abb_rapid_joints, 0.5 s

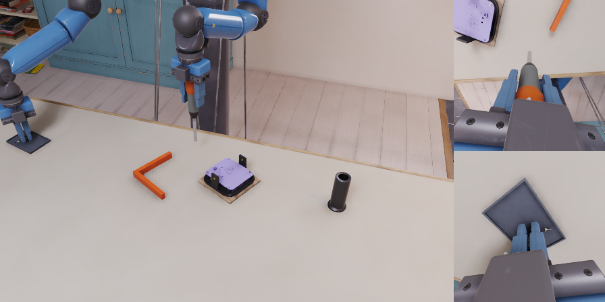R joints 23 16 59 0 -76 -75, 481 -388 20, -1 0 -100, 78 -62 -1, 8. L joints -15 -7 119 0 -112 0, 368 136 188, 0 0 -100, -26 -97 0, 37. Torso joints 791. Base. Camera 1296 536 807, -74 -24 -62, -31 95 0
T_ROB_R: MoveAbsJ [23.4,16.5,59.3,0.0,-75.7,-74.8], vmax, fine, tool0;
T_ROB_R: g_MoveTo 8.2;
T_ROB_L: MoveAbsJ [-15.5,-7.4,118.8,-0.1,-111.7,0.4], vmax, fine, tool0;
T_ROB_L: g_MoveTo 36.7;
Set_torso [790.9];
Set_base [0.0,0.0,0.0];

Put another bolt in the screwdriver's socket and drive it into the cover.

T_ROB_R: MoveAbsJ [23.4,17.0,57.2,0.0,-74.1,-74.9], vmax, fine, tool0;
T_ROB_R: g_MoveTo 5.2;
T_ROB_L: MoveAbsJ [-15.5,-7.3,118.9,-0.1,-111.8,0.5], vmax, fine, tool0;
T_ROB_L: g_MoveTo 26.9;
